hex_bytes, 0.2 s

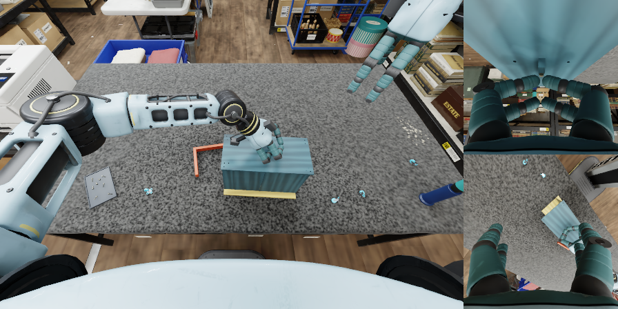R 292 232 330, 0 100 0, -71 0 -70, 112, tips 19 -66 131, 19 66 131, -19 66 131, -19 -66 131. L 141 473 311, 67 74 -5, 6 1 100, 2, tips 19 9 109, 19 -9 109, -19 -9 109, -19 9 109. Base. Head 0 58. Camera 1440, 0 85 53, 100 0 0

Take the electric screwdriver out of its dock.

8008008008008008000008008008008008008008008008008008008008078027F5800800800F76800800800800800800800800800800800800800800800800800
